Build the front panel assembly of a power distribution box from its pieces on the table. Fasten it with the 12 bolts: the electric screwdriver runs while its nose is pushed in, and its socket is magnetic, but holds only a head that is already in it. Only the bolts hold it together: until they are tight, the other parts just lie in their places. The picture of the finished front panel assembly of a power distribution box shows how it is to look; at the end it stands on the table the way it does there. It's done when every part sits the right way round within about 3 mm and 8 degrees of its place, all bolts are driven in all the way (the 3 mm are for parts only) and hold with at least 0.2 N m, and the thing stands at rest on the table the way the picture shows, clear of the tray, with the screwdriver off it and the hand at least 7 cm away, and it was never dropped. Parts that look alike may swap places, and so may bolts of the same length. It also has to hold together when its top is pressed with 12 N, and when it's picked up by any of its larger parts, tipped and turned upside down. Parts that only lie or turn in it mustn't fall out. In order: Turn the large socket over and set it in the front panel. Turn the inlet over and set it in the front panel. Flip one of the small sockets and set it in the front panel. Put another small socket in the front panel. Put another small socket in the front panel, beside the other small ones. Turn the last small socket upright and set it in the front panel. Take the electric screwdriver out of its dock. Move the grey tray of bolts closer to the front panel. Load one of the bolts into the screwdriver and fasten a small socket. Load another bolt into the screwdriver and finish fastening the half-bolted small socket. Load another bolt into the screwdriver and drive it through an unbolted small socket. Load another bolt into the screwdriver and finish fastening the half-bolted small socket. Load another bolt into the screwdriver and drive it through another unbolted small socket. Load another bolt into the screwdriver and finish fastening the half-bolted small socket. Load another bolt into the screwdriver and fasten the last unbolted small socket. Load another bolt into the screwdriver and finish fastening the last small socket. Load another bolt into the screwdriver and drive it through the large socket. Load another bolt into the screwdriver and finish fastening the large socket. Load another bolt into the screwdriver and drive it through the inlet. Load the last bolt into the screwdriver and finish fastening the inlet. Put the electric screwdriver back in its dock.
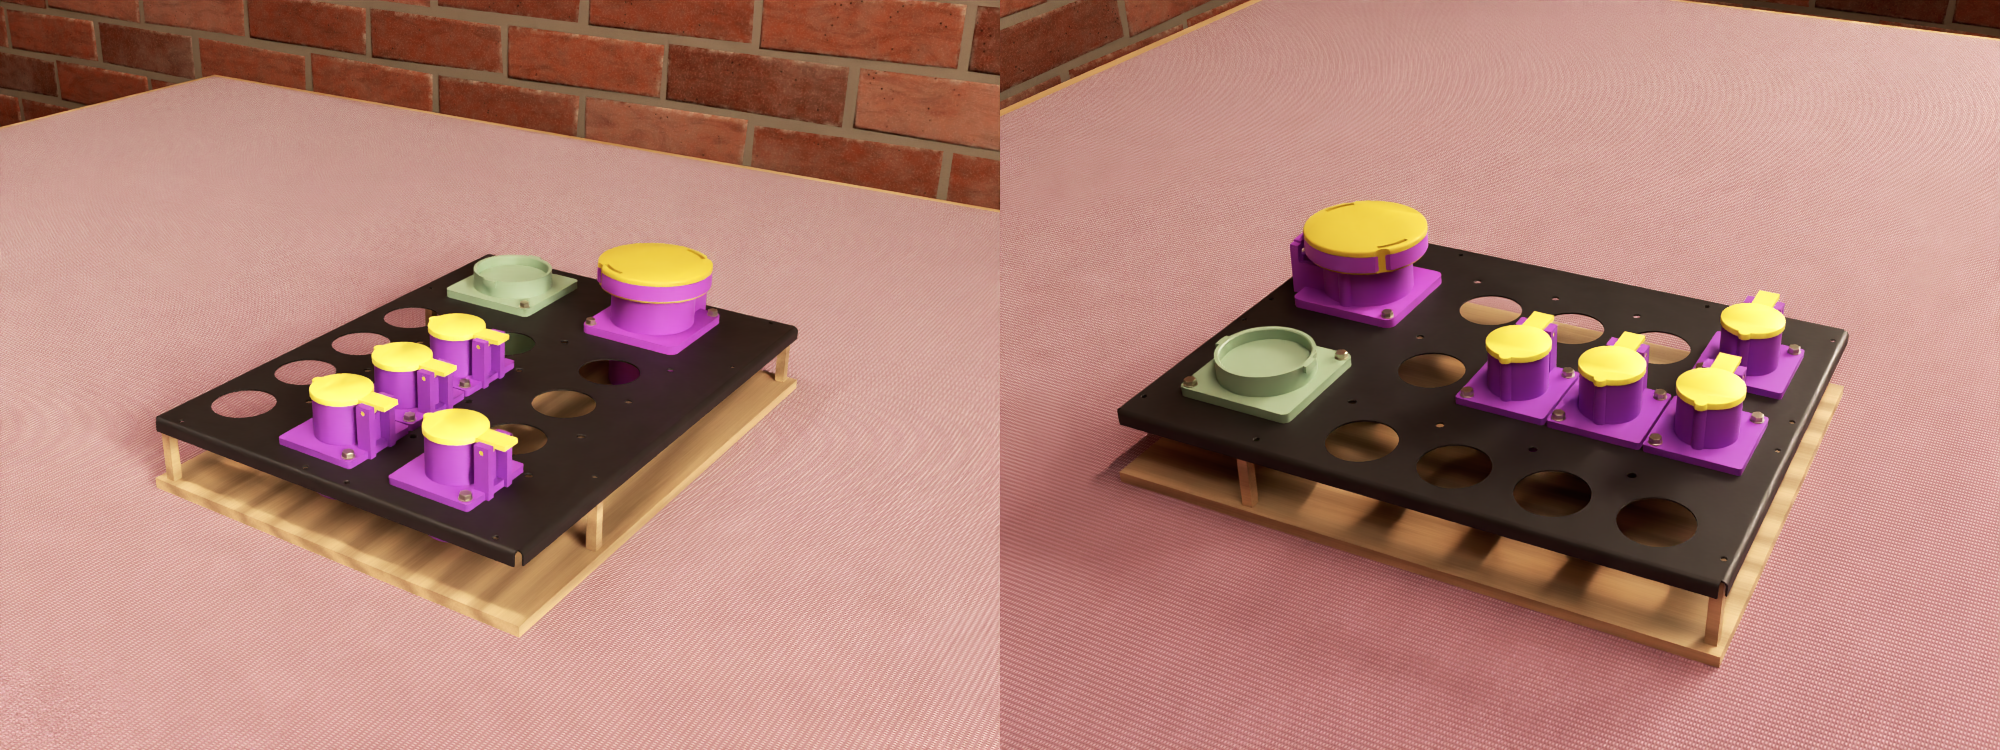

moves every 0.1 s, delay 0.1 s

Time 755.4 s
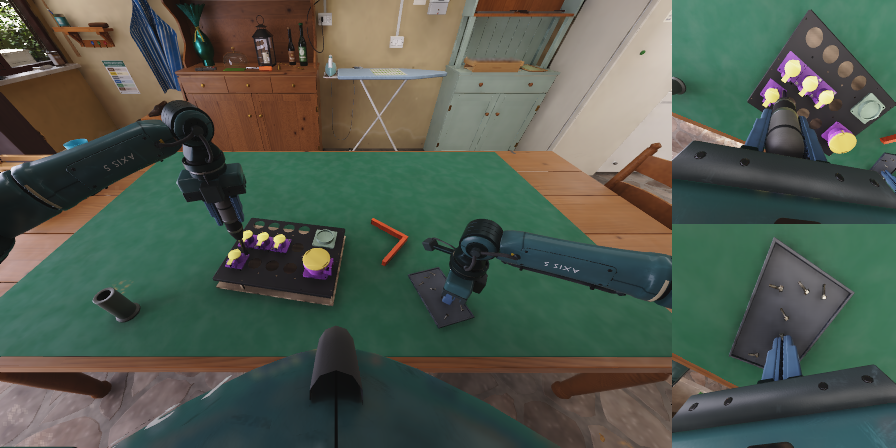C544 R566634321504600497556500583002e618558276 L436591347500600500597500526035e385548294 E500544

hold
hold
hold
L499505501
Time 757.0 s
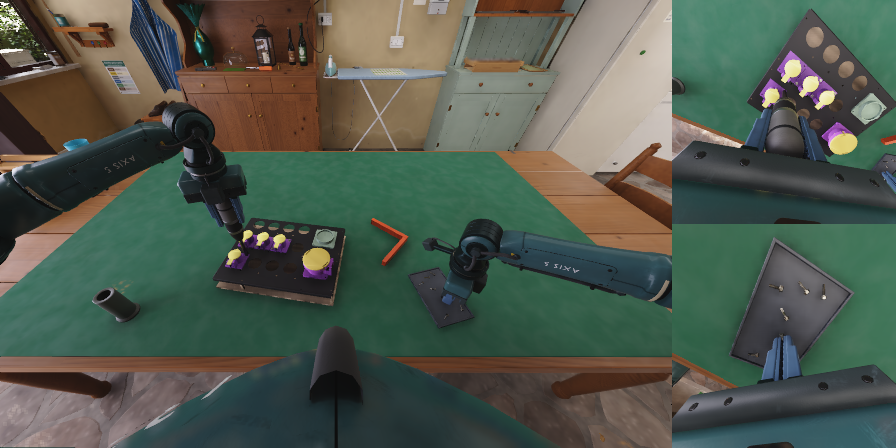C544 R566634321504600497556500583002e618558276 L436592347500600500597500526035e385548294 E500544

hold
L500505500
hold
hold
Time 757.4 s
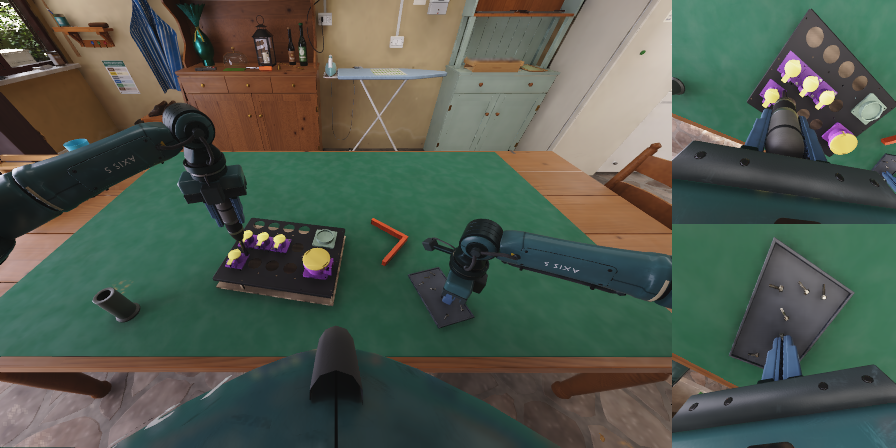C544 R567634321504600497556500583002e618558276 L436592347500600500597500526035e385549294 E500544

hold
hold
hold
hold
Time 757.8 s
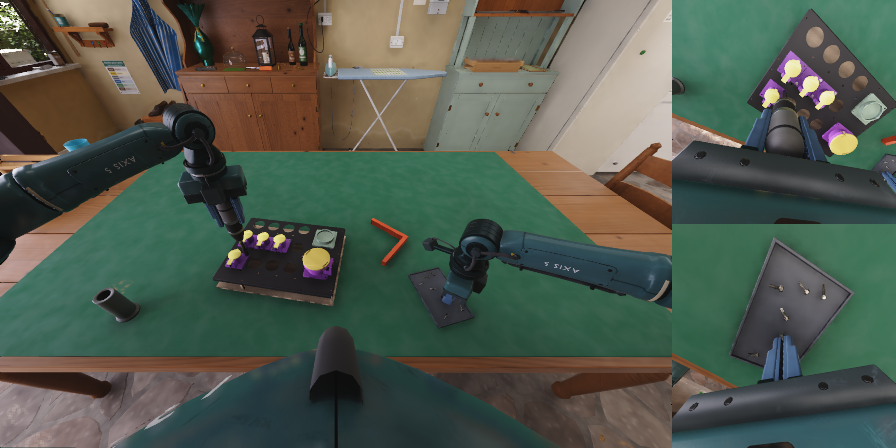C544 R567634321504600497556500583002e618558276 L436592347500600500597500526035e385549294 E500544

hold
hold
hold
hold
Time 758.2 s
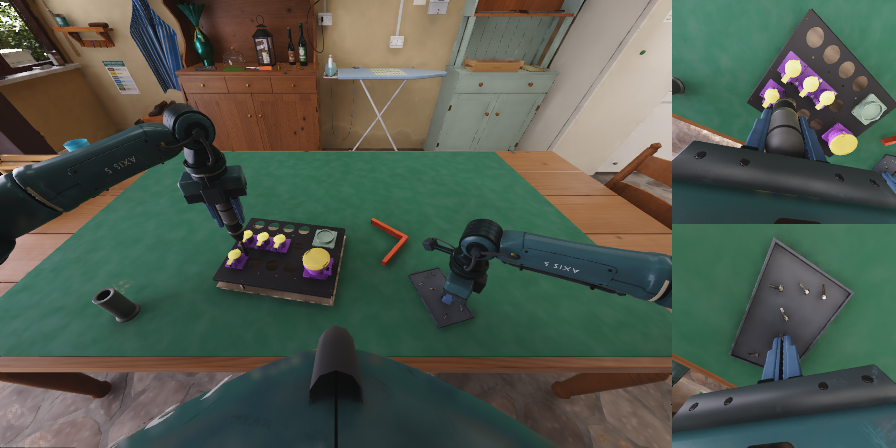C544 R566634321504600497556500583002e618558276 L436592347500600500596500527035e385549294 E500544

hold
hold
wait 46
R500498500 L500502500
R499495500500499501500 L500500500
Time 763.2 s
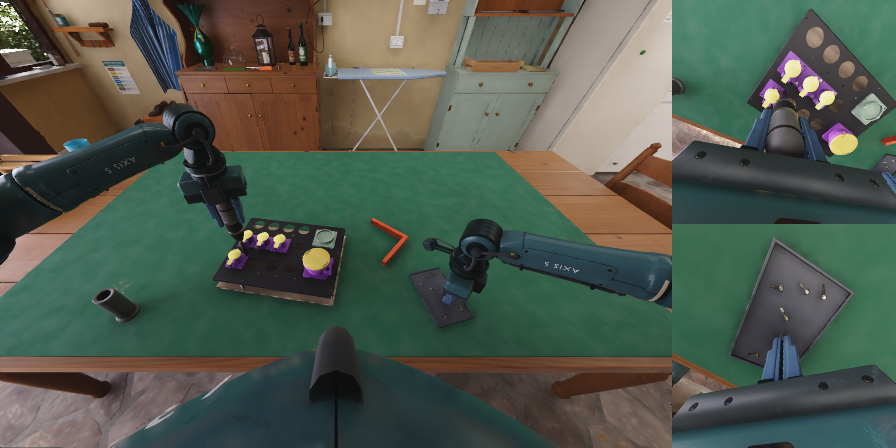C544 R566634321504600497556500583002e618558275 L436592347500600500597500526035e385549294 E500544

R496492501499497503500 L500497500
R493490500499495506500 L500493500
R489489499498491510500 L500485499
R485488497498488513500 L502476498
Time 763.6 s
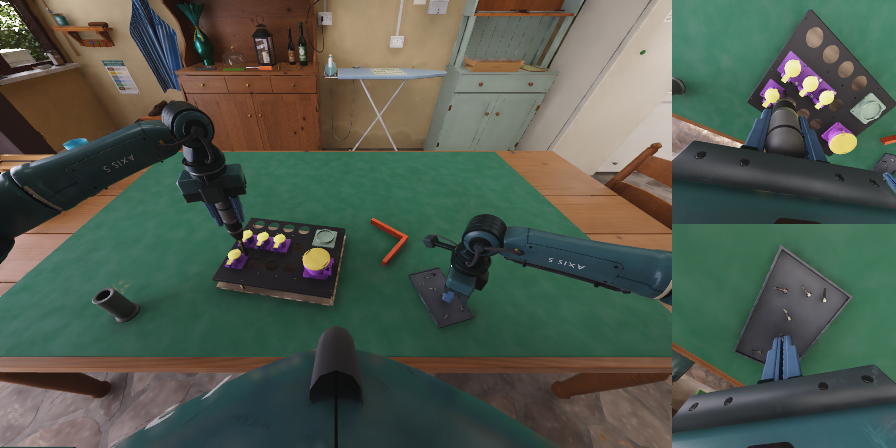C544 R565631321499600496551505586002e619556274 L436590347500600500597500526035e385547294 E500544

R482489497499485517500 L508473496501501499500
R479490497500482520500 L515473494501501498500
R477491497500481521500 L524474490501502497500e505488505
R476491497501481522500 L532476487501503495500e506484506
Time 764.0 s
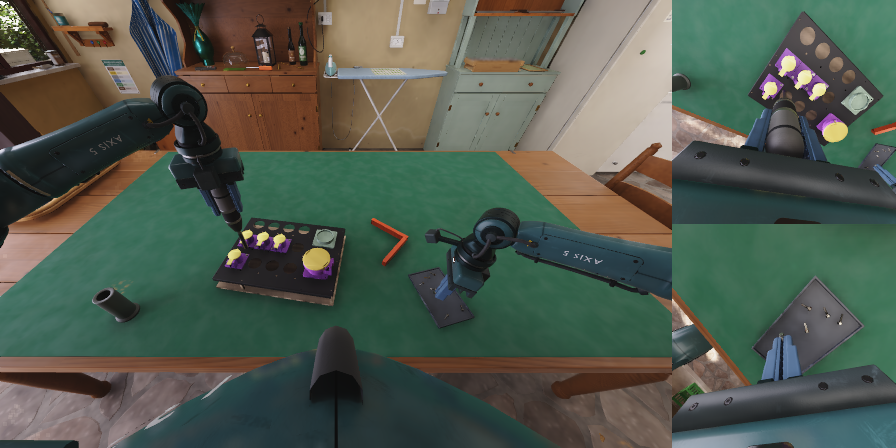C544 R556626320475596491526516595002e621556272 L440580345502600501597498525035e387543296 E500544

R476491497503482522500 L540482484501503494500
R477491497505483523500 L546489481502503493500
R478489497506484522500 L549493480502504493500
R479489498506485521500 L550494479502504493500e516499512
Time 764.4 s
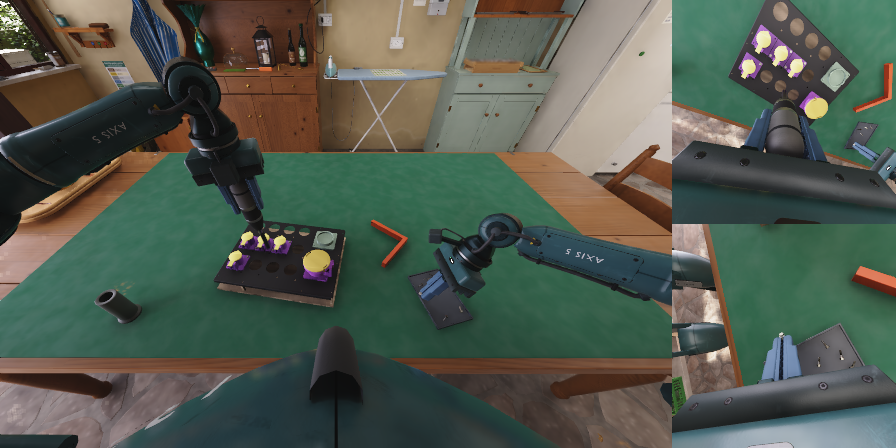C544 R546624319448584485496515599002e621559270 L457575338511599504597489520035e391543300 E500544

R481491498506487518500e499511499 L551495478502503493500
R485494498505490515500 L553496477503503493500e521499514
R490496498504493511500 L552499477503504493500
R494495500503496507500 L551498479503504492500
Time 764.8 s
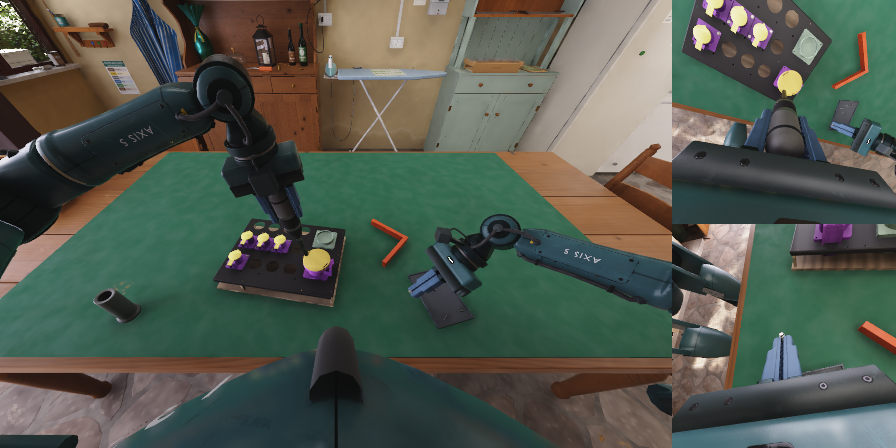C544 R539619318432571481477503597002e620562270 L479573329521598506597479515035e400541306 E500544

R497499499 L551501478502504492500
L552501480503504493500
L551504480503504493500
L547507483503503493500
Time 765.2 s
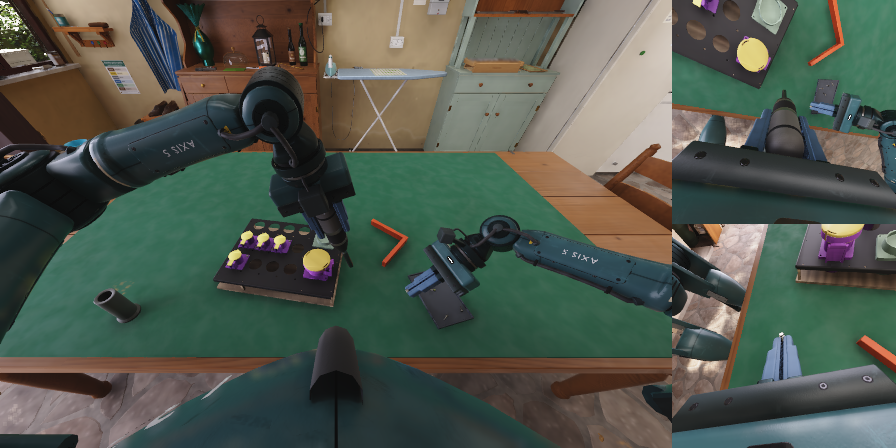C544 R537619318430568481474501597002e620562270 L501574320531595509595468508035e414543311 E500544

L541510486502502494500
L533511489502502496500
L524512492502502497500
L516511495
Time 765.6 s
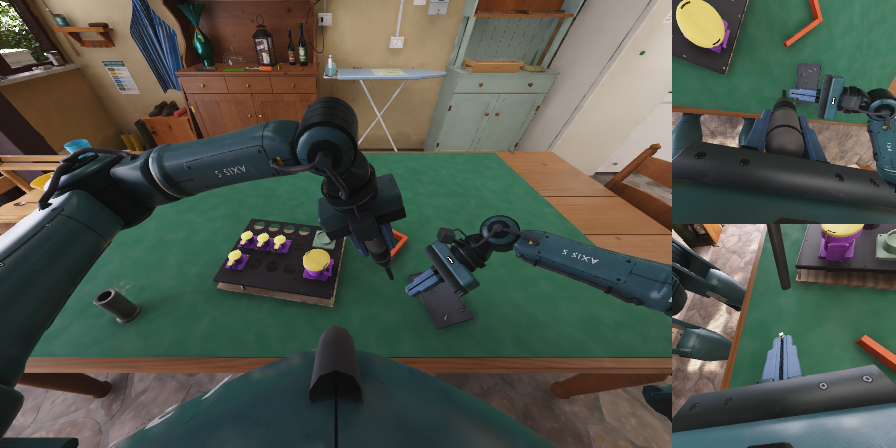C544 R537619318430568481474501597002e620562270 L517578314538592510592462503035e424547314 E500544

L508508498
L504504500500500499500
hold
hold
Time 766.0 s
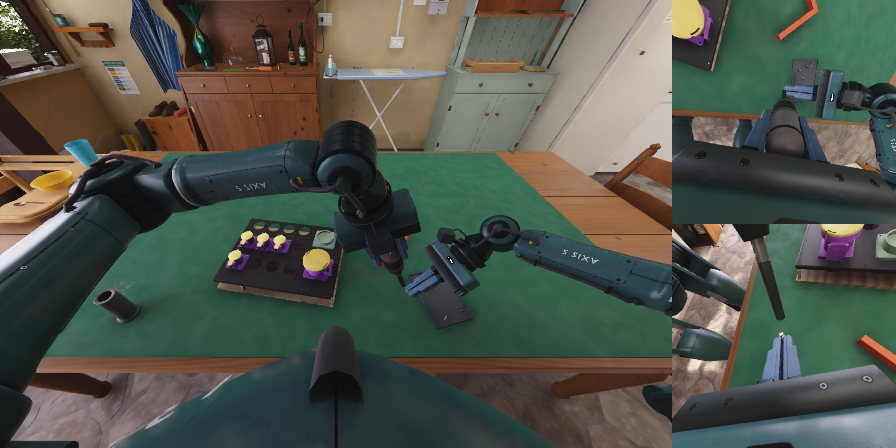C544 R537619318430568481474501597002e620562270 L521581313540591510592460503035e426548314 E500544

hold
L500499500
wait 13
L502502499
L505506499501500500500
L507508498
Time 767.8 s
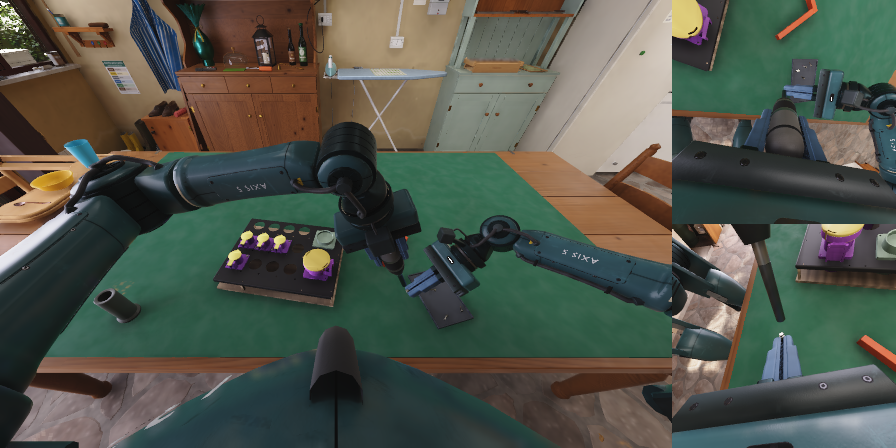C544 R538619318430568481474501597002e620562270 L521582313539591510592460503035e427549314 E500544

L506508498
L504506499
R500499500 L502504500
L501502500
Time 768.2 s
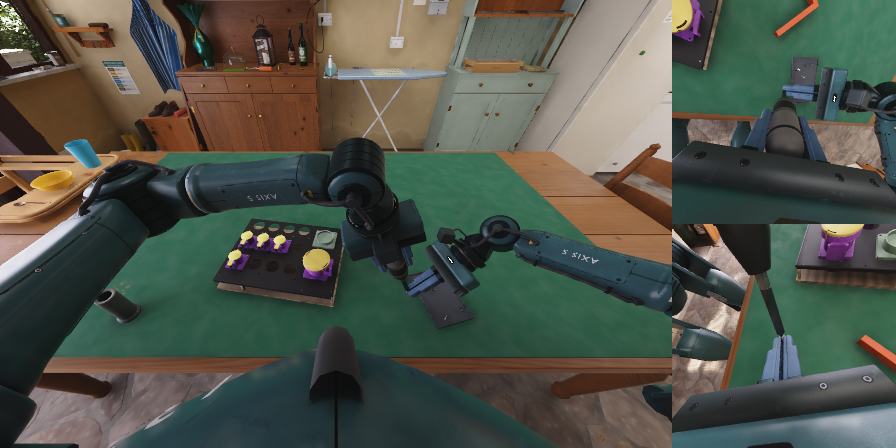C544 R537619318430568481474501597002e620562270 L524586312539591511592460502035e429550314 E500544

L501501500
hold
L500501500
hold
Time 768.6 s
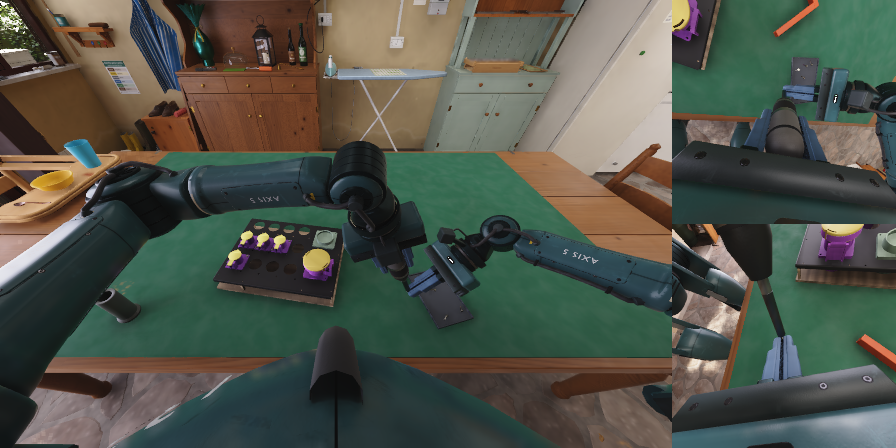C544 R538619318430569481474501597002e620562270 L524586312539591511592460502035e429550314 E500544

L499501499
L498502499
L498502499
hold
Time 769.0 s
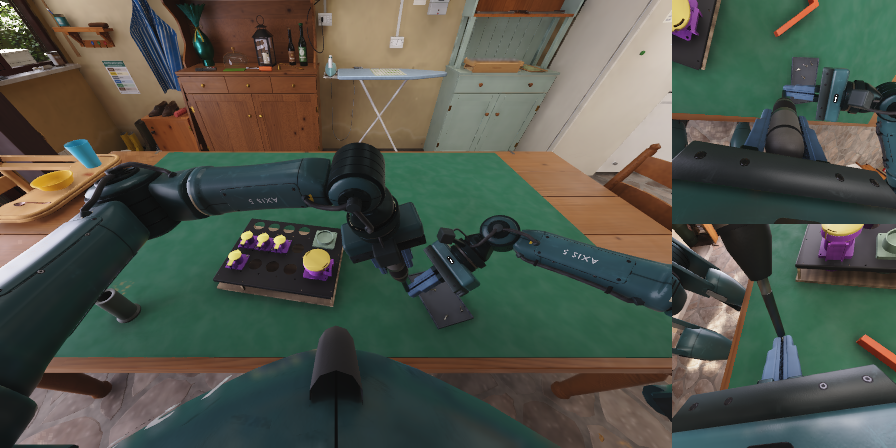C544 R537619318430569481474501597002e620562270 L523587312540591511592460502035e428551314 E500544

hold
L499500500498494498500
L497501499495487495500
L496502499493484493500
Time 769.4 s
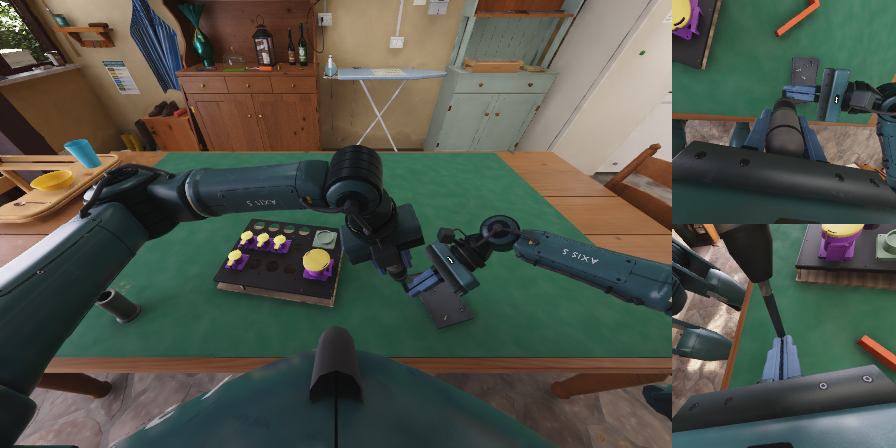C544 R537619318430569481474501597002e620562270 L523587312541590512590458508035e426552314 E500544

L496502499493483493500
L497501499492483494500
L497501499492483494500
R500500500 L498500499492484495500
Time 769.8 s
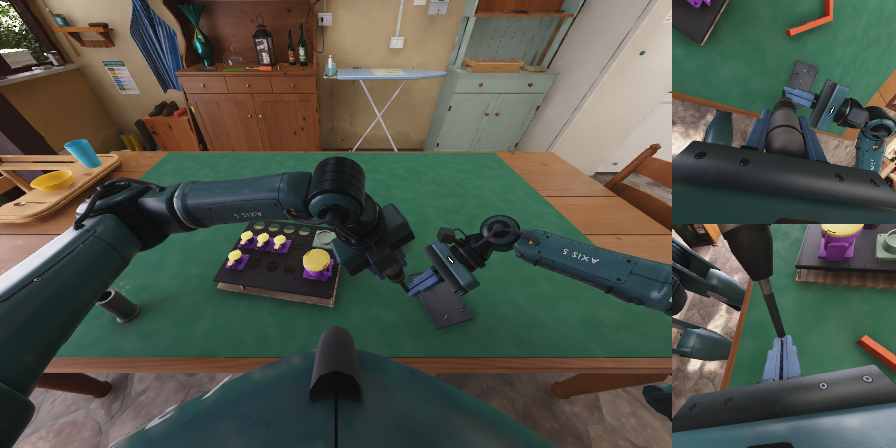C544 R537619318430569481474501597001e620562270 L521588312547587513580452535035e422557312 E500544

L499500499491484497500
L500499500491484498500
L500499500491484497500
L500499500491484497500
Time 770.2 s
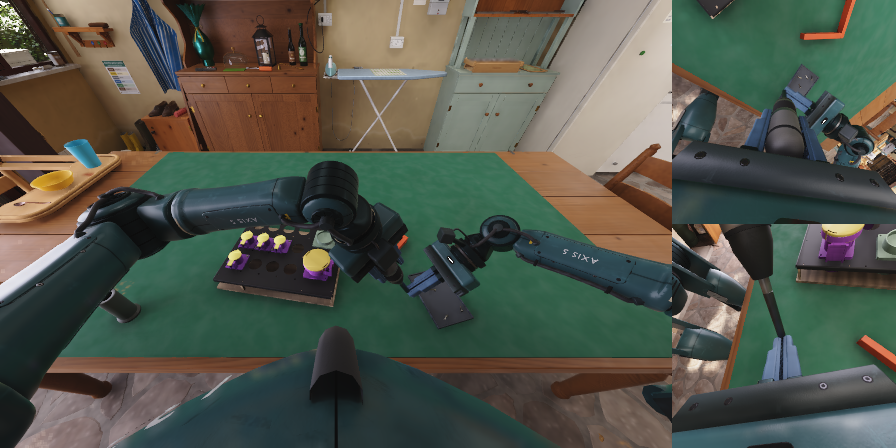C544 R537619318430568481474501597001e620562270 L521588312548587513567454559035e422560311 E500544

L501499500491484498500
L501499500491484498500
L500499500491483497500
L500499500491483497500
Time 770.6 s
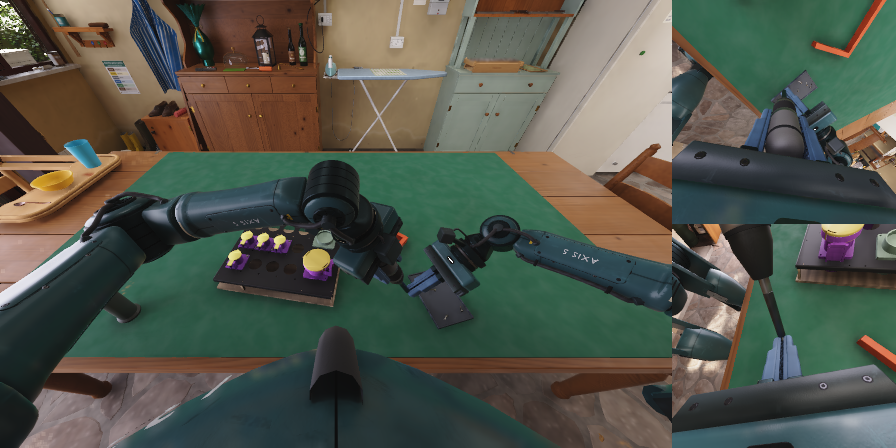C544 R538619318430569481474501597002e620562270 L521588312548587513549461578035e423562311 E500544

L500500501491484497500
L500500501494490498500
L500500500497496499500
hold
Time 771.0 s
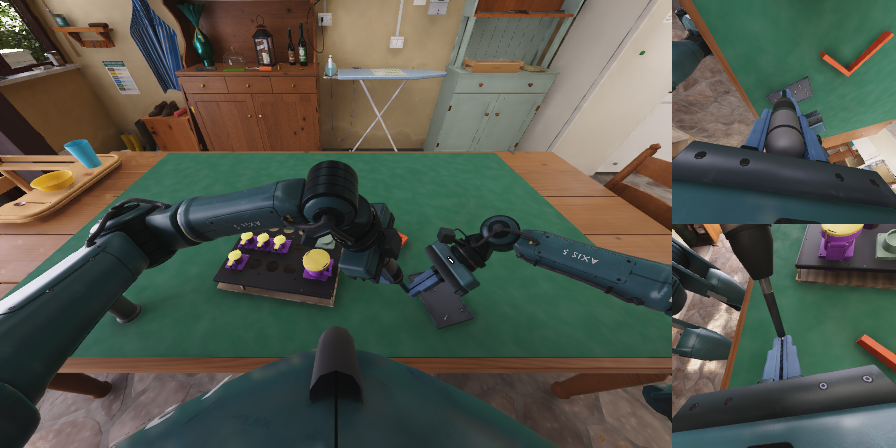C544 R538619318430569481474501597001e620562270 L522588312549586513532469589035e423563311 E500544

hold
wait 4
L500499500500500500500
hold
hold
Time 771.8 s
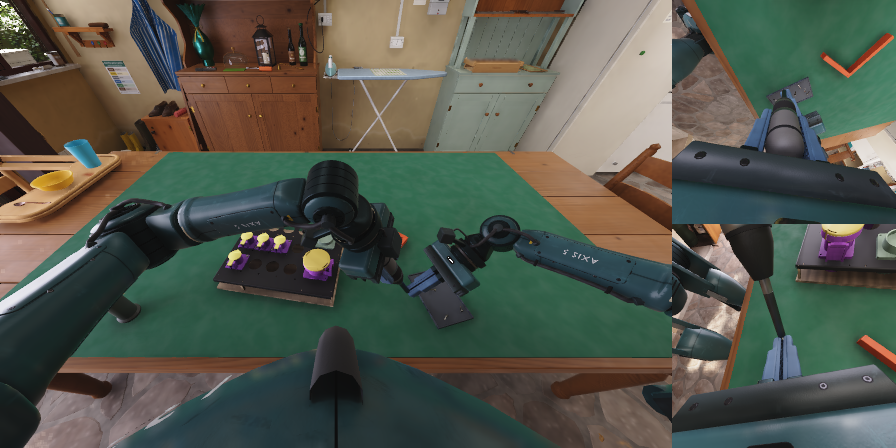C544 R538619318430569481474501597001e620562270 L522588312548587513532469590035e423563311 E500544

hold
hold
hold
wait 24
R500500500500500500515
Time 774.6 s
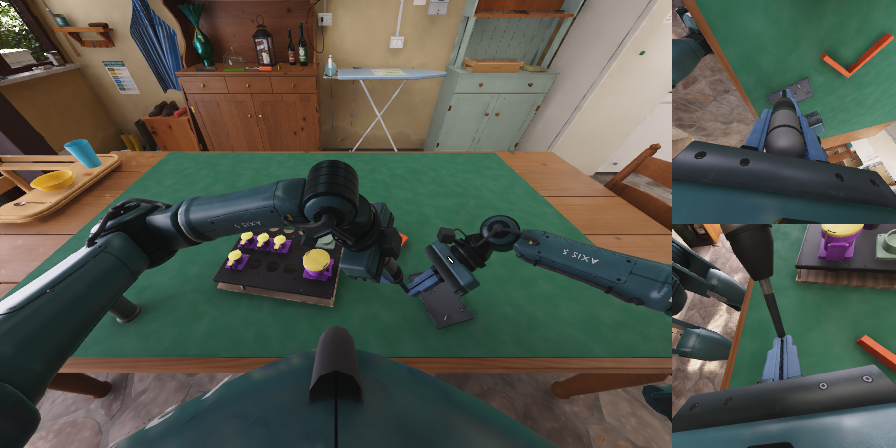C544 R538619318430569481474501597002e620562270 L522588312548587513532469590035e423563311 E500544

R500500500500500500507
hold
hold
hold
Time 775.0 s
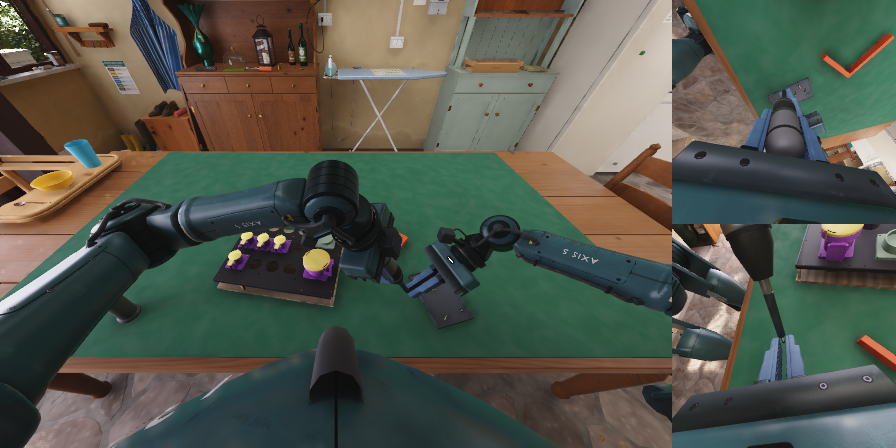C544 R538619318430569481474501597008e620562270 L522588312548587513532469590035e423563311 E500544

R501499500
R503498501499501500500 L499498500
R505497501497503498500 L499496499
R506497501494506496500 L496494499
R506497502492509495500 L492490500501501501500
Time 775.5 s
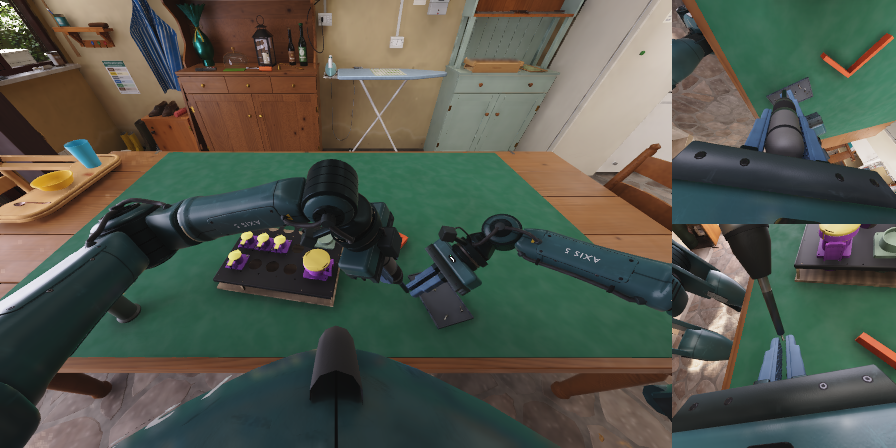C544 R539618318430569481477504597008e620561269 L521587312548587513532469590035e423563311 E500544

R506499503489513493500 L485487502501503502500
R506501503486517492500 L477484505502505503500
R505502503485519491500 L469483507502507505500
R504503502484520490500 L460484509503510507500
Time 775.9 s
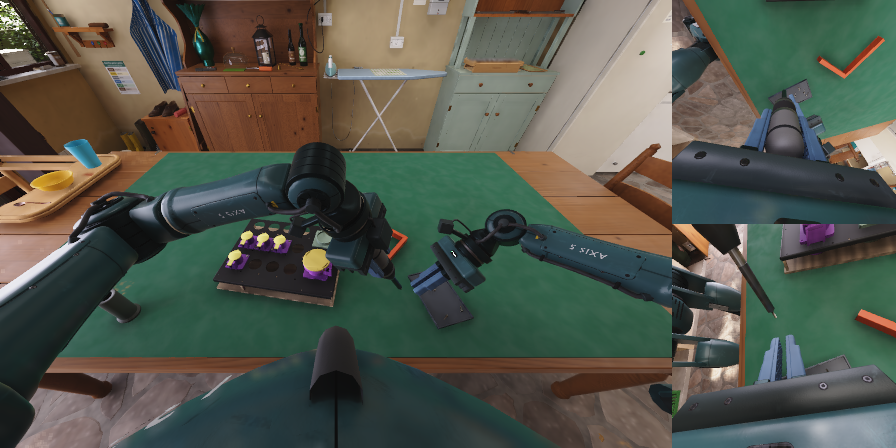C544 R542618319434573483499522597008e621559269 L514582313546588512537468587035e416558310 E500544

R504503503484521489500 L454486512504512509500
R504503503484522490500 L449489515504513510500
R504503503485522490500 L448491516503513510500
R505503502486523490500 L447493516503513509500
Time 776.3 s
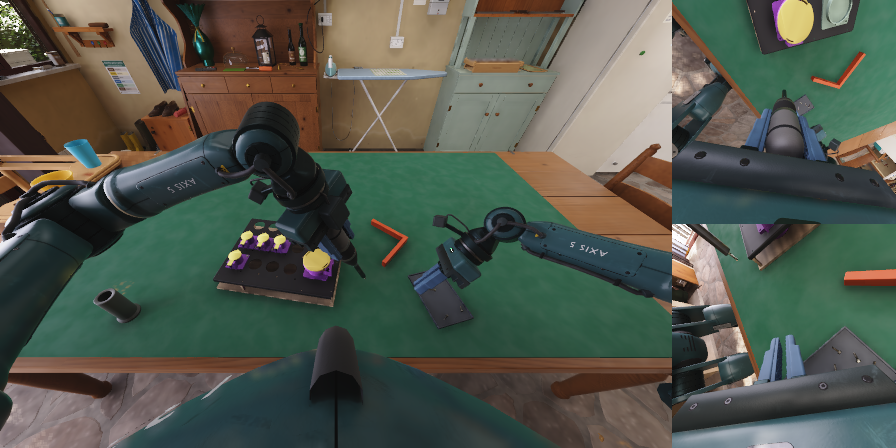C544 R544620320440579485533542585008e621558271 L494577319536593510556471577035e402552306 E500544

R504503502486523490500 L446494516503514509500
R505503502486523491500 L445496516502514510500
R504503503487524491500 L445498517501514510500
R504503503487524491500 L445500516501515509500
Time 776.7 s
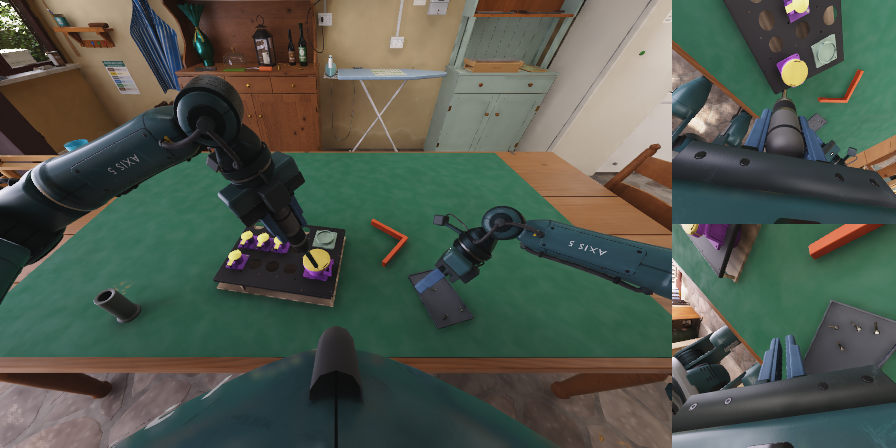C544 R546621321447584487564550559008e621557271 L471575325524597507574477563035e390549298 E500544

R504503503487524491500 L444501516501515509500
R504503503488524491500 L445503516500514509500
R505503503489525491500 L447504517500514509500
R504503502489525492500 L449506516500514509500e485490485
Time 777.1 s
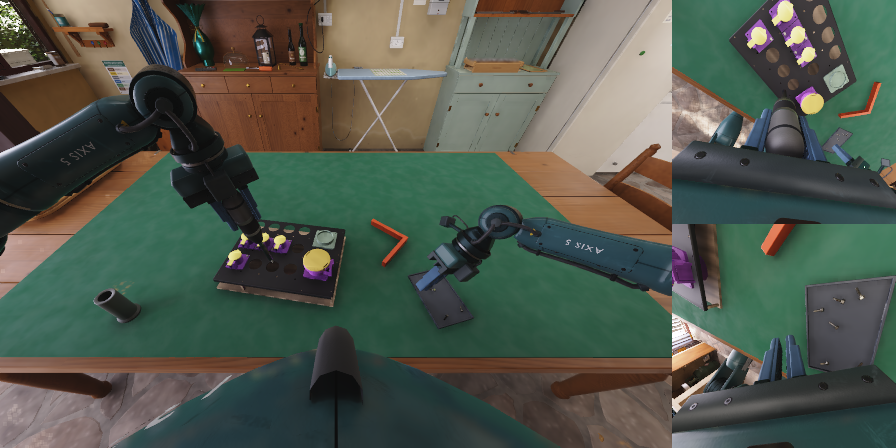C544 R547622322453588489583548528008e620556273 L451576331514599504586486548035e383548292 E500544

R504503502490526492500e500495504 L453509515500513508500
R505502503490526492500 L460512512499511507500e490496489
R505501503491526492500 L470514509499509505500
R505503502491526492500 L480514506500506503500
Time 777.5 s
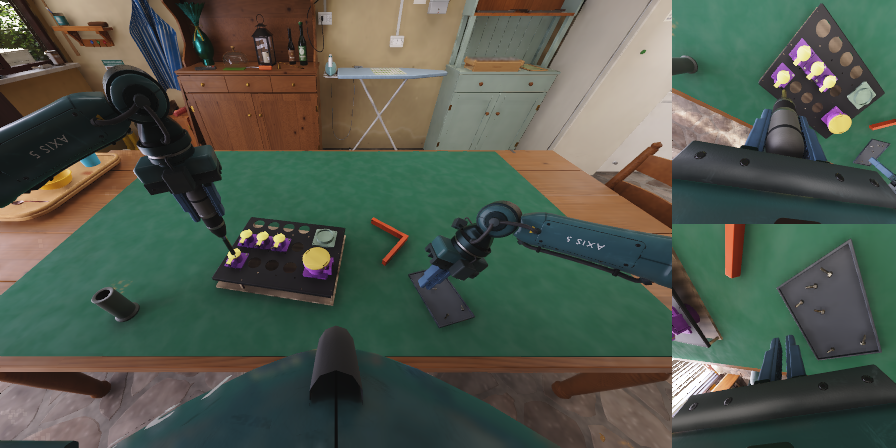C544 R550621323461592492591537483008e620553274 L429579338502600501596498529035e377543286 E500544

R505503503492526492500 L488512504500503502500
R505503503492526492500e497495505 L495510501
R505503503493527493500 L499506501
R505503503494527493500
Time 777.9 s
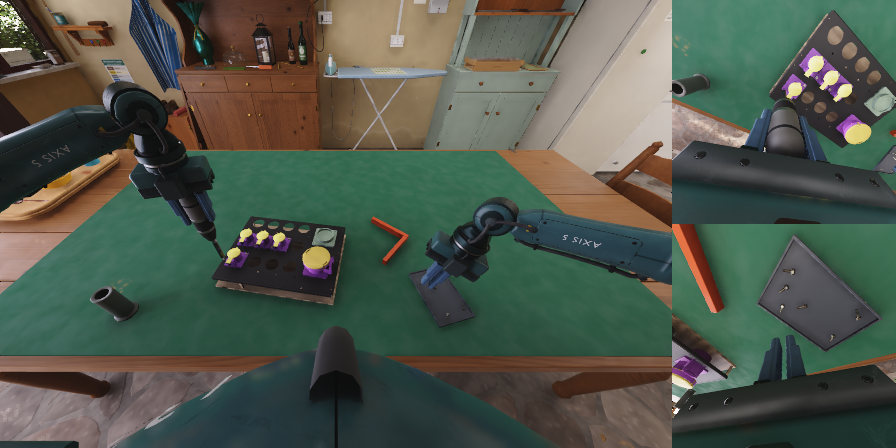C544 R551623324470595494581523446008e619552276 L425585339500600500597500525035e376545284 E500544

R504503502494527493500
R504501503495527493500
R505502503495528493500
R505502502495528493500
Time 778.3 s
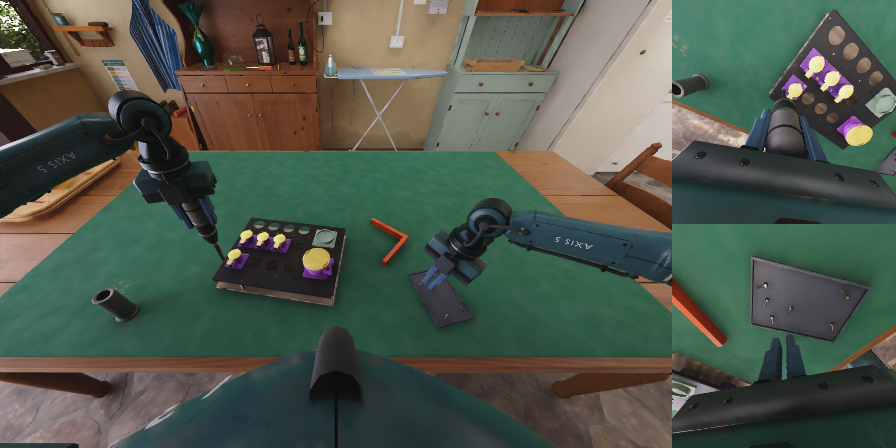C544 R553624325478597497555510417008e618553277 L425586339500600500597500526035e376545284 E500544

R505502502496528494500
R505502502497528494500
R505503502498528494500
R504503503498527494500e497498505
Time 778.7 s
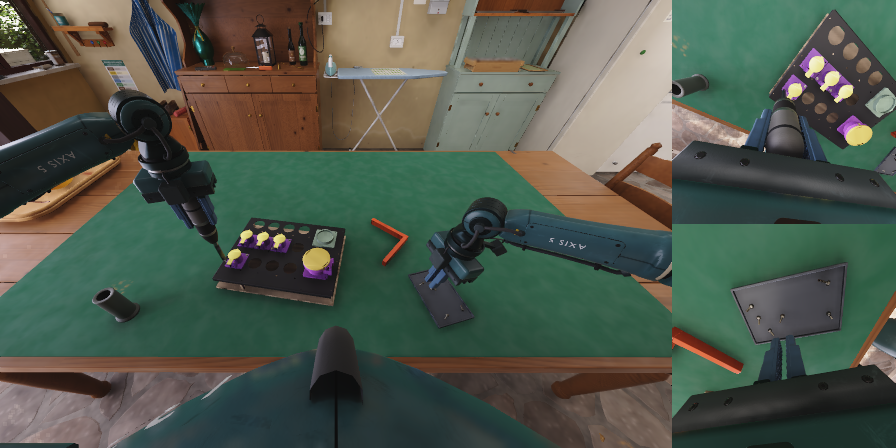C544 R555625326486599499517502402008e617553279 L425585339500600500597500526035e376545284 E500544

R504504502498525495500
R504506502499522496500
R504508501500518497500
R503508502500512497500
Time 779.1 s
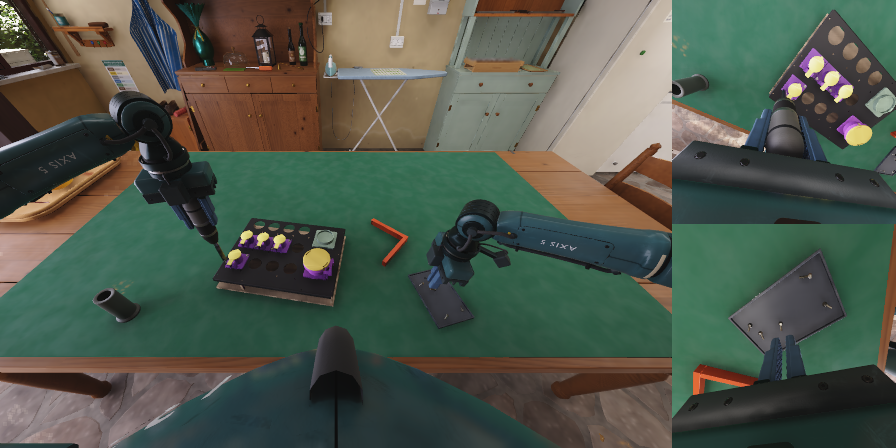C544 R557628327494600501483500401008e616554280 L425586339500600500597500526035e376545284 E500544

R501508502500508498500
R500507501
R500505500
hold
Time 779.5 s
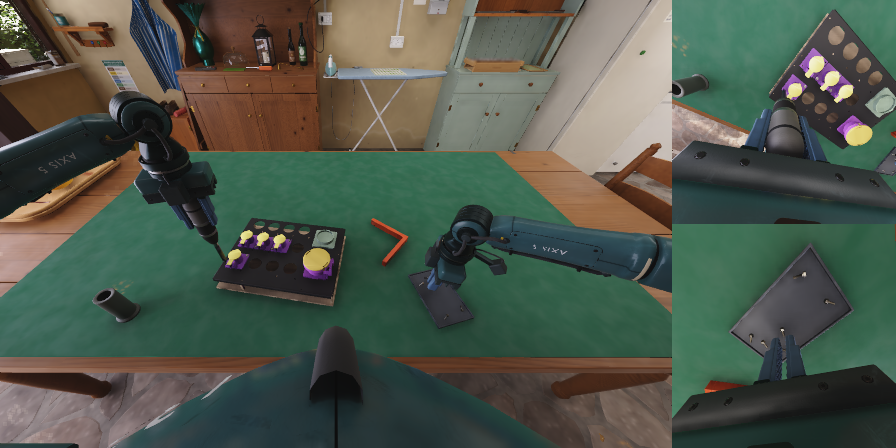C544 R557631328496600502473501404008e615555281 L425586339500600500597500526035e376545284 E500544

hold
hold
hold
hold
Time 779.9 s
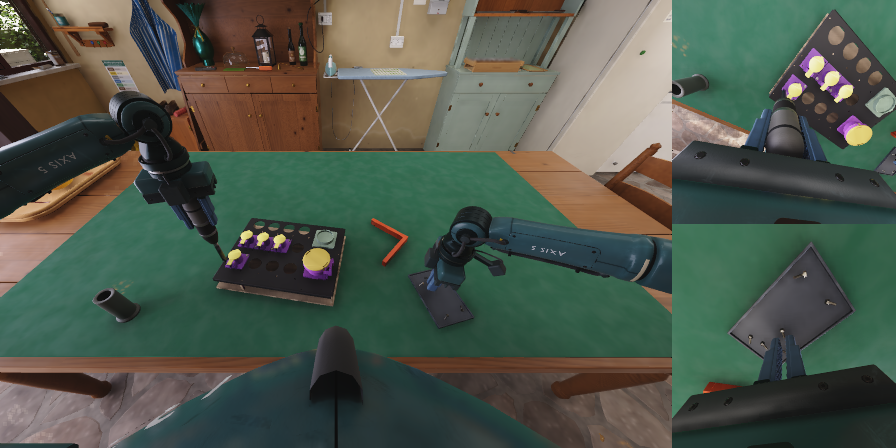C544 R557631328496600502473501404008e615555281 L425586339500600500597500526035e376545284 E500544

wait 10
R500501500500501500500
R499504500499503500500
R499505500
R500504500
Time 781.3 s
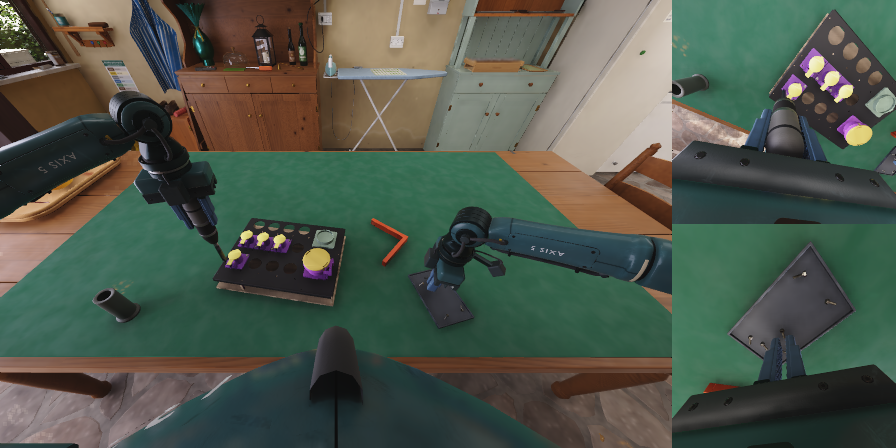C544 R557632328496600501471500404008e615556282 L425586339500600500597500526035e376545284 E500544

R500503500
R500504500
R500504500
hold
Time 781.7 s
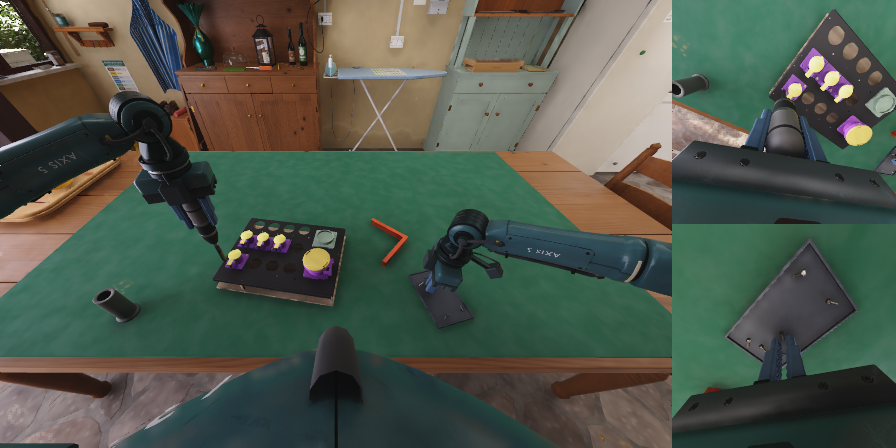C544 R557634328496600501471500404008e614557282 L425586339500600500597500526035e376545284 E500544

R500502500
hold
R500502500
hold
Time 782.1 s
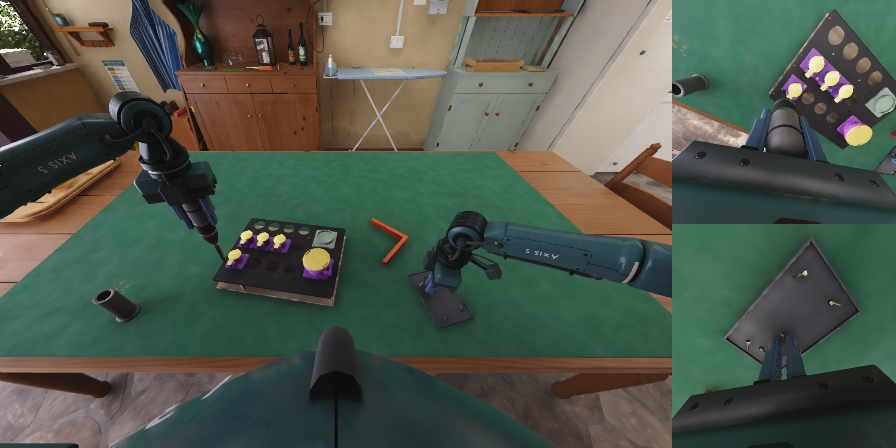C544 R557634328496600501471500404008e614557282 L425586339500600500597500526035e376545284 E500544

R499502500
hold
R500500500
hold
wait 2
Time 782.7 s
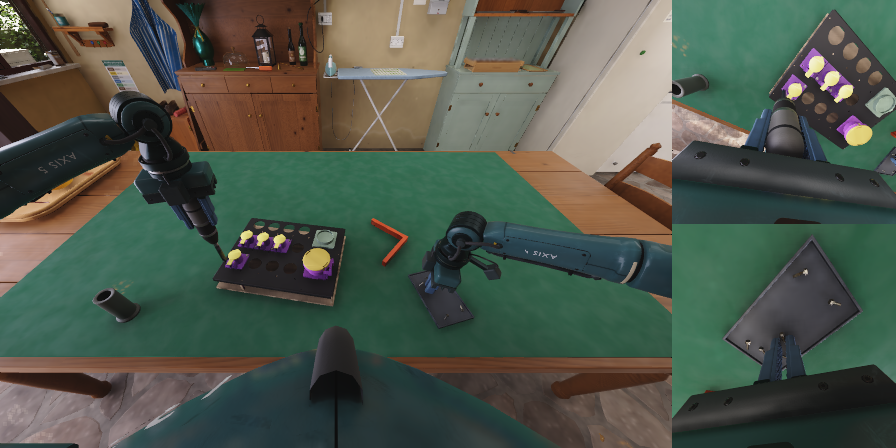C544 R557635328496600501471500404008e614557282 L425586339500600500597500526035e376545284 E500544

hold
hold
R500500499500501500492
hold
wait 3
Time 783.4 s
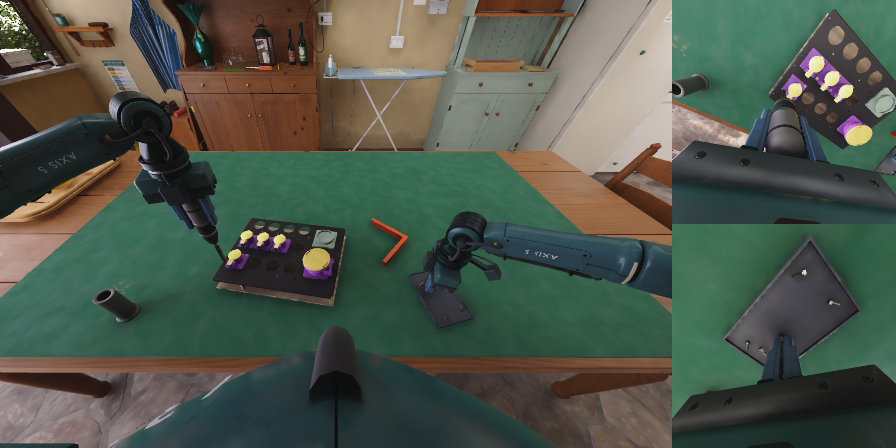C544 R557635328496600501470500405002e614557282 L425586339500600500597500526035e376545284 E500544

hold
hold
hold
hold
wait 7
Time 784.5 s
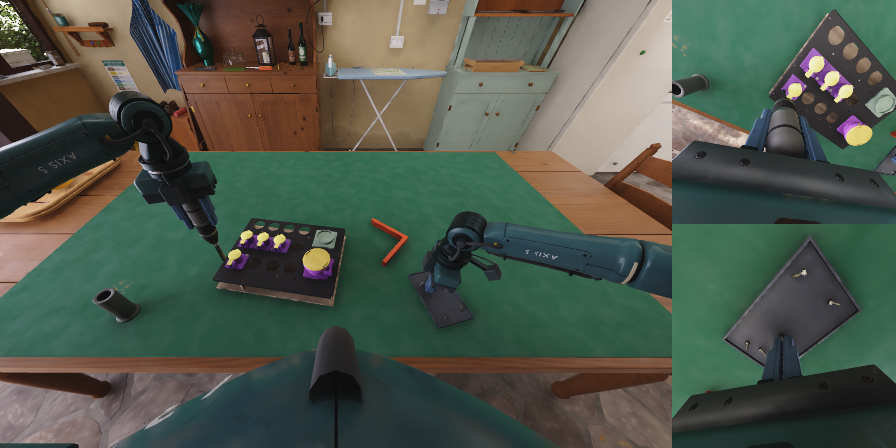C544 R557635328496600501470500405002e614557282 L425586339500600500597500526035e376545284 E500544

hold
hold
hold
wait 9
L500501500
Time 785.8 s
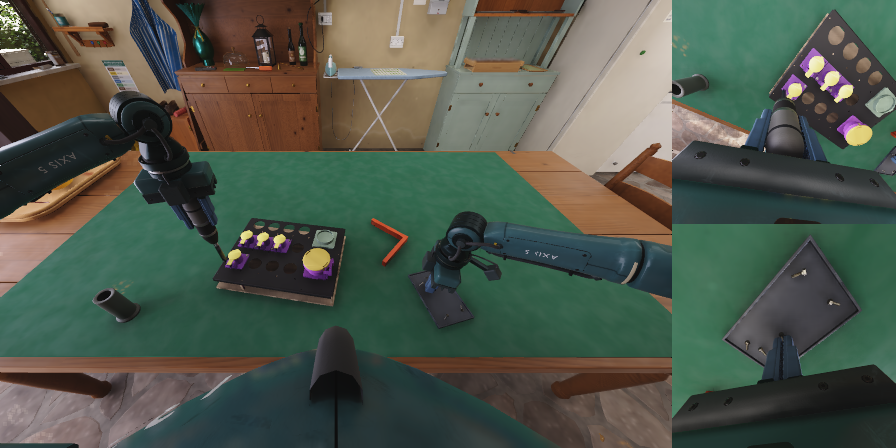C544 R557635328496600501470500405002e614557282 L425586339500600500597500526035e376545284 E500544

L500503499
L500504499
L500503499
L500502500
